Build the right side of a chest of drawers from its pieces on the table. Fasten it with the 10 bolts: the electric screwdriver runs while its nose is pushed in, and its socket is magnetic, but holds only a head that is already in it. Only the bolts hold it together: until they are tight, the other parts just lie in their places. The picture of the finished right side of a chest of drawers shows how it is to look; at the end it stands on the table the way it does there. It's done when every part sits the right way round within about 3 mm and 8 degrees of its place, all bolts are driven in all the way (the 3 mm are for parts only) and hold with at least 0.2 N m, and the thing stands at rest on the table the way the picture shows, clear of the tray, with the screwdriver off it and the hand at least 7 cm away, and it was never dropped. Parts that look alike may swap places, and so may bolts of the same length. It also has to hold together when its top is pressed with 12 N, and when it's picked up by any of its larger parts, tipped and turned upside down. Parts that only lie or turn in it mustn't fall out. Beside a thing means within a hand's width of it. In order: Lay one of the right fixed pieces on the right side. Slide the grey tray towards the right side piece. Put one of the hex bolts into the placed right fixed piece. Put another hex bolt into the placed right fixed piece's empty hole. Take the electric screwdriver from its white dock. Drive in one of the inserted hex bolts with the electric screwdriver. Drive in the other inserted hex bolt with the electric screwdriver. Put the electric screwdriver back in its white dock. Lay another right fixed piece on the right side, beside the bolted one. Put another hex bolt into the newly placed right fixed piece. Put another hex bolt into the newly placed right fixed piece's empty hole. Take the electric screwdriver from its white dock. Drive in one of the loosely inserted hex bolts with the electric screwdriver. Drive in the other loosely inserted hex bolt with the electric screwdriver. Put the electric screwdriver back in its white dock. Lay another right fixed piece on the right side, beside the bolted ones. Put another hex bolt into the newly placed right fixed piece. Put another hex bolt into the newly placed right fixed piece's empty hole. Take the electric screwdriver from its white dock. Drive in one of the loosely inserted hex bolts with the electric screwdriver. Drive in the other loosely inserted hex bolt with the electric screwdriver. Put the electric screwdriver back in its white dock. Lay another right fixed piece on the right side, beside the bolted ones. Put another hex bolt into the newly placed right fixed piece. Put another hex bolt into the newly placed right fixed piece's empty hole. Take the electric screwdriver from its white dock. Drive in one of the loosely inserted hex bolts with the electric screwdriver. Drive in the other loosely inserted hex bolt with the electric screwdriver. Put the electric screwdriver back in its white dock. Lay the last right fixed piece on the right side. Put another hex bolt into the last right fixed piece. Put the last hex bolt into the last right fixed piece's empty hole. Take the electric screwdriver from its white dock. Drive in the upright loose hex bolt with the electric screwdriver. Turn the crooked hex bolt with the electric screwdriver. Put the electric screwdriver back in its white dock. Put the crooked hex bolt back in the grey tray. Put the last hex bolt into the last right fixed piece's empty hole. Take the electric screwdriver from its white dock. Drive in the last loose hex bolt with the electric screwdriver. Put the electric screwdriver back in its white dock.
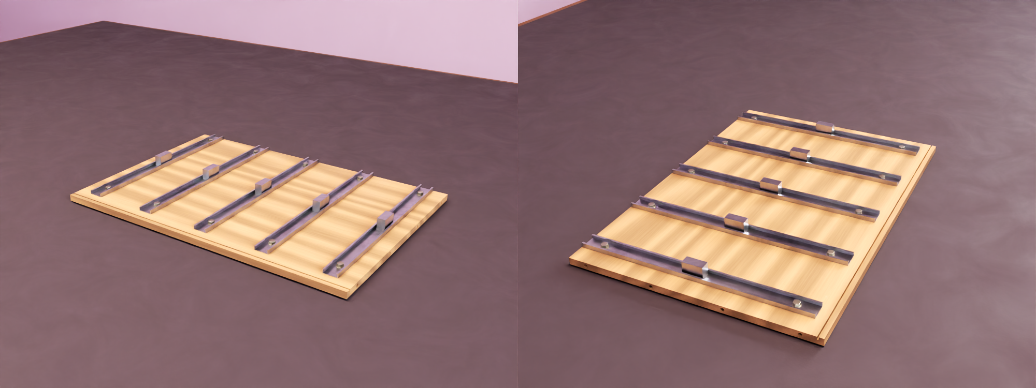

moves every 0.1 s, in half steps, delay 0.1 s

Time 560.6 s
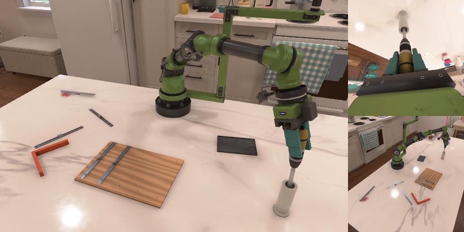C533 R577607369525592469576501565035e519565450

R506558491507500504500
R503540497
R500526500
R498520500e489504494
R498512500
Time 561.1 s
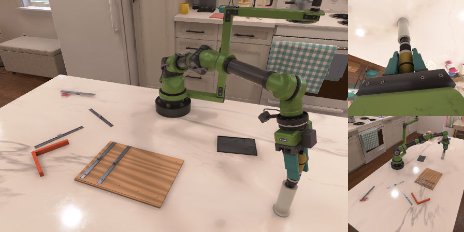C533 R578620367523594474576500565035e523573447

R500508500500500500500
hold
hold
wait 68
R502504498500500500517
hold
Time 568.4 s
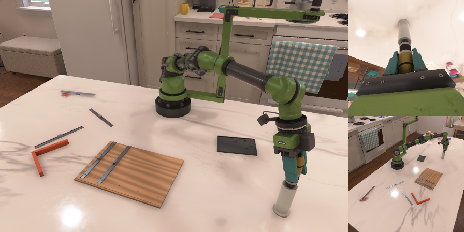C533 R578623367522594474576500565035e522574446

hold
hold
hold
hold
hold
